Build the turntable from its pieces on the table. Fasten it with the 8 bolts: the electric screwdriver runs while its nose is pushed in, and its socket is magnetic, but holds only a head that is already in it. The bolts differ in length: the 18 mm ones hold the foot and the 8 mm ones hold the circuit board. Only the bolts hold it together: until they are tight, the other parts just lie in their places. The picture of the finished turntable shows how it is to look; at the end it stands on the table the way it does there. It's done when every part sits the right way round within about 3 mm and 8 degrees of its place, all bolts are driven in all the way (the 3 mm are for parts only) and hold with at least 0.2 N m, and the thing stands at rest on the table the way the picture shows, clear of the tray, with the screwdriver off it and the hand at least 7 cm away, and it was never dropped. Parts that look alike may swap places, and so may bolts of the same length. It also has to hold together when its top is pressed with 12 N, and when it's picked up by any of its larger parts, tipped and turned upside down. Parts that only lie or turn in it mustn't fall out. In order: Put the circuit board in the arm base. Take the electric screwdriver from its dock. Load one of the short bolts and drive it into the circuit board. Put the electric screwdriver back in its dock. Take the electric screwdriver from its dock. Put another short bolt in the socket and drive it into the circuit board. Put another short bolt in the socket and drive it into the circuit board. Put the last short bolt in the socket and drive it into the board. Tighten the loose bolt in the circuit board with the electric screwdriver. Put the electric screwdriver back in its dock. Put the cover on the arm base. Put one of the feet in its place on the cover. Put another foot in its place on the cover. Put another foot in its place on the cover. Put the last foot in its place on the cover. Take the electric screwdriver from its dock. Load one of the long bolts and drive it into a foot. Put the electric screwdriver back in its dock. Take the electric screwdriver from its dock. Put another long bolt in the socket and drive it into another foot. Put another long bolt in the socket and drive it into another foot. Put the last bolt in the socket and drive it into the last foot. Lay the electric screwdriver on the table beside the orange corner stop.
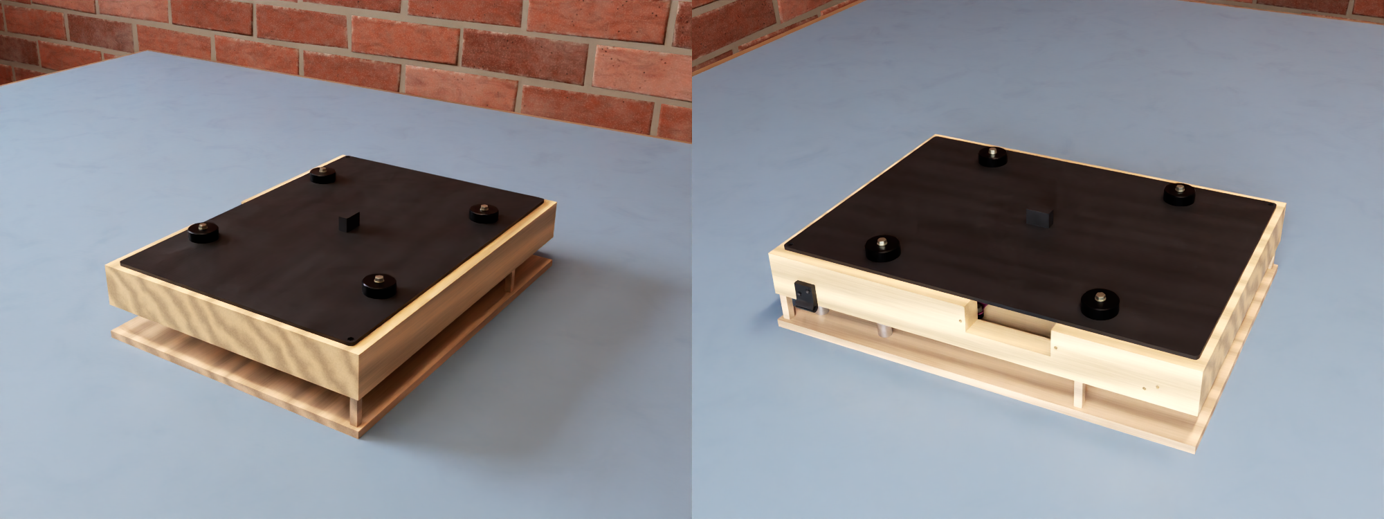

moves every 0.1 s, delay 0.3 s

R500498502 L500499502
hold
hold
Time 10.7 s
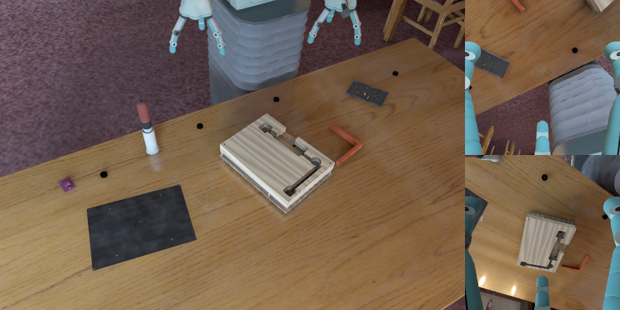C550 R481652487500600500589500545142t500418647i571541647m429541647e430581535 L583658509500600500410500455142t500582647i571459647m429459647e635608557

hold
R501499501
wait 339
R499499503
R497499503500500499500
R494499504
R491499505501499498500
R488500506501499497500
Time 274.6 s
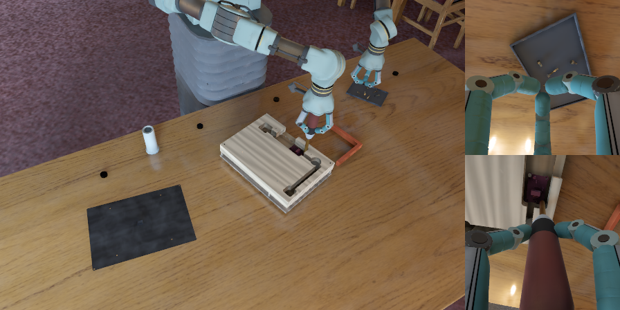C550 R568705451502600500593498538026t500478644i522511645m486509643e503634480 L637733539499600500547500588009t500513633i510494633m489494633e635642602

hold
hold
hold
hold
hold
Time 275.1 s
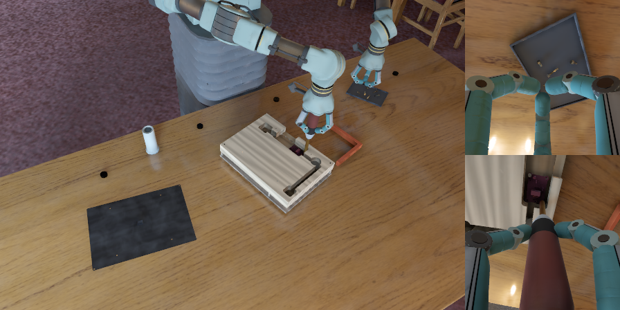C550 R568705451502600500593498538026t500478644i522511645m486509643e503634480 L637733539499600500547500588009t500513633i510494633m489494633e635642602

hold
hold
hold
hold
hold
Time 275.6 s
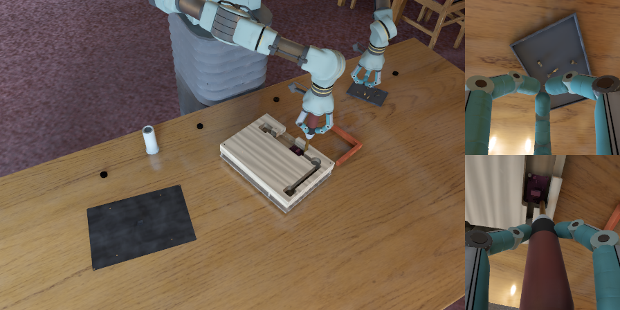C550 R568705451502600500593498538026t500478644i522511645m486509643e503634480 L637733539499600500547500588009t500513633i510494633m489494633e635642602

hold
hold
hold
hold
hold
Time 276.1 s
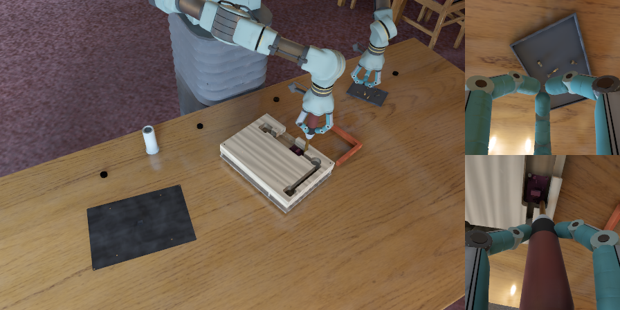C550 R568705451502600500593498538026t500478644i522511645m486509643e503634480 L637733539499600500547500588009t500513633i510494633m489494633e635642602

hold
R498512502 L499500500
R498509502 L499507500500498500500
R498505502 L498516500500495500500
R498497502 L498524499500493500500
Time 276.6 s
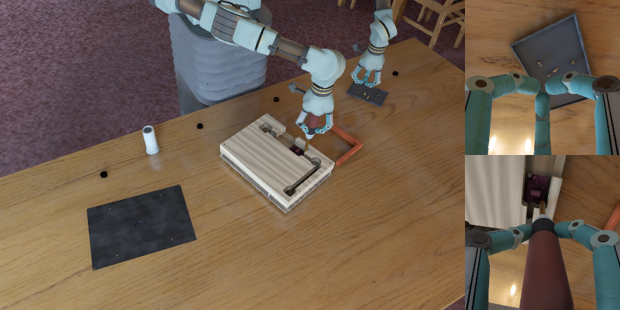C550 R568705451502600500593498538026t500478644i522511645m486509643e503634480 L637733539499600500547500588009t500513633i510494633m489494633e635642602

R498489502 L497527500500492500500
R498479502 L498525500500493499500
R497472502 L498520501
R497467502 L498514501
R497471503 L499509502
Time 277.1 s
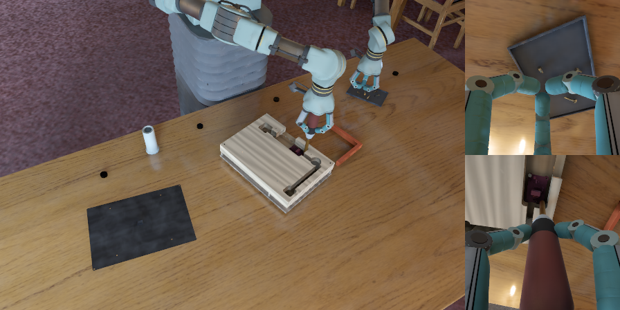C550 R568704451501600501593499538026t500478644i521512645m486509643e503633480 L637740539499600501541500591009t500513633i510494633m489494633e635645600

R497483503 L499505501
R498491502m525487481
hold
Ri469481478
hold
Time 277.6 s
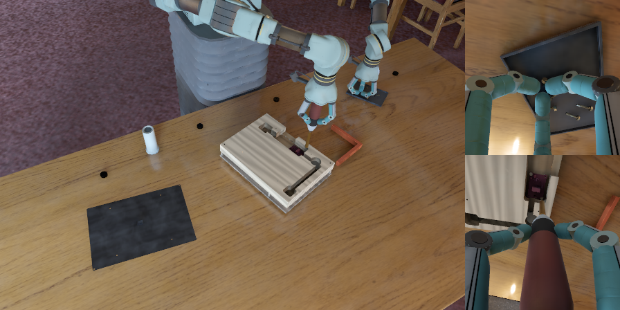C550 R568695451501600501593498538026t500478645i521512646m485508643e502627480 L637746539500600501537499593009t500513633i510494633m489494633e635648598

hold
hold
hold
Ri469480478
L499499501
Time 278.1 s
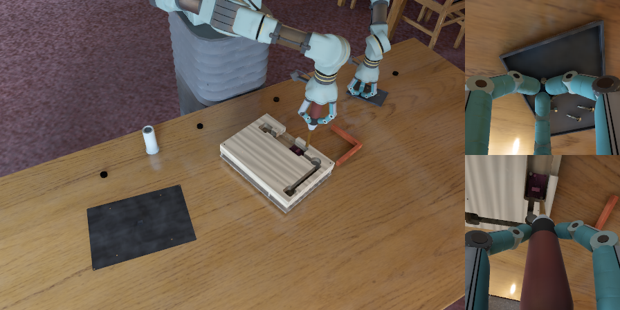C550 R568694451501600501593498538026t500478645i521512646m485508643e502627480 L637747539500600501538500593009t500513633i510494633m489494633e635648598

L499500501
L499501501
L499502501
L499503501
Lt500499500i499500500m501500500
L499502501t500495500i496502500m504502500
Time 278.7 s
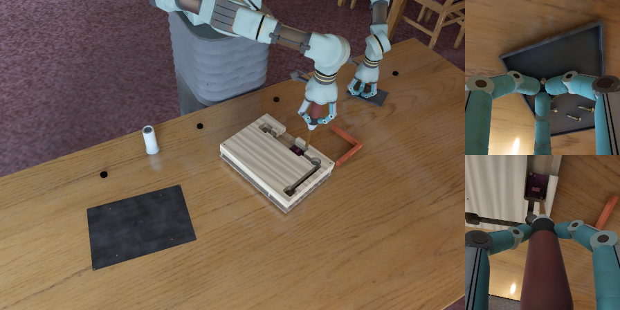C550 R568694451501600501593498538026t500478645i521512646m485509643e502627480 L637747539500600500538500593008t500512633i510494633m489494633e635648598

hold
L498501501t500496501i496502501m504502501
Li499500501m504502501
Lt500501500i501499500
Lt500498499i497501498m502501498
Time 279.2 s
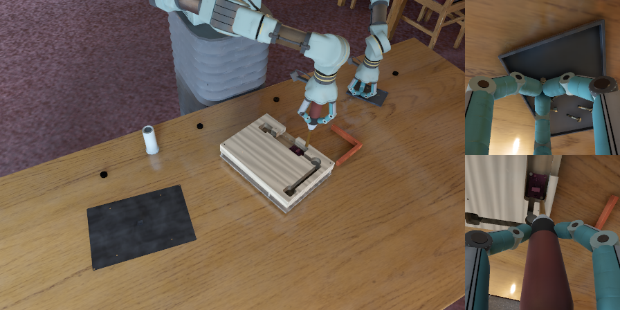C550 R568695451501600501593498538026t500478645i521512646m485509643e502627481 L637747539500600500538500593001t500508632i508496632m492496632e635649597

Lt500497497i495503496m504502496
Lt500496498
Rm525487482 Li495503497
hold
hold
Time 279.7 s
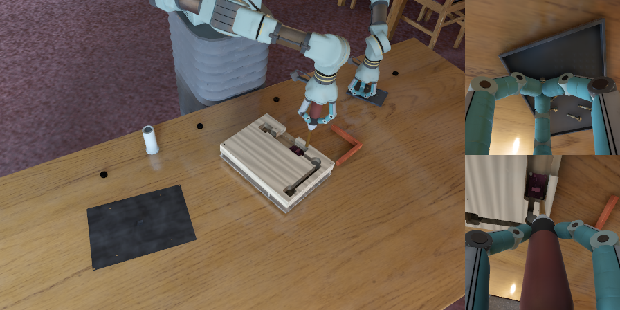C550 R568695451501600501593498538026t500478645i521512646m485509643e502627481 L637747538500600500538500593000t500508632i507496632m494496632e635649597

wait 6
Ri469480478
hold
hold
hold
hold
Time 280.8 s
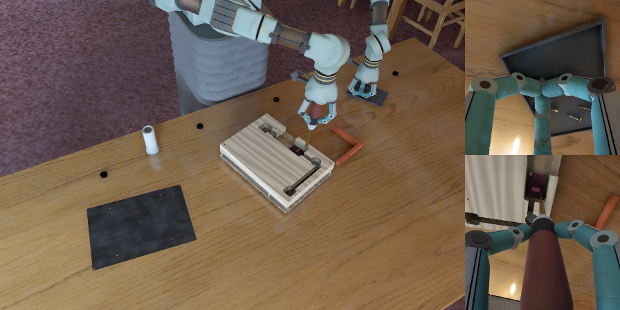C550 R568695451501600501593498538026t500478645i521511646m486509643e502627481 L637747538500600500538500593000t500508632i507496632m493497632e635649597

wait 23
Rm525487481
hold
hold
hold
hold
hold
hold
hold
hold
R498497502
R497491505 L499499502
R497483510 L499497502
R496472516 L498494502
R495462523500501500500 L498491502
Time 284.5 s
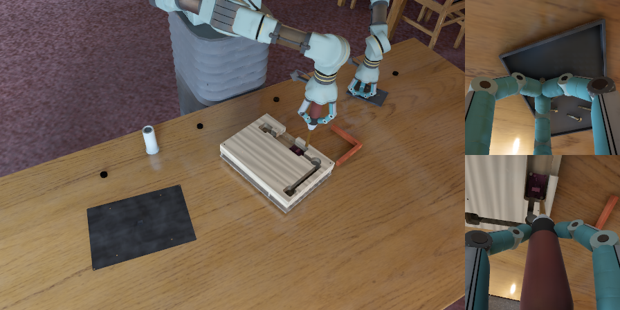C550 R568694451501600501593498538026t500478645i521511646m486509643e502627481 L637747538500600500538500593000t500508632i507496632m493497632e635649597

R493453528 L498487501
R493446532 L498484501
R494445532m525486482 L498482501
R495447531500501500500 L498480501
R495453528 L499479500
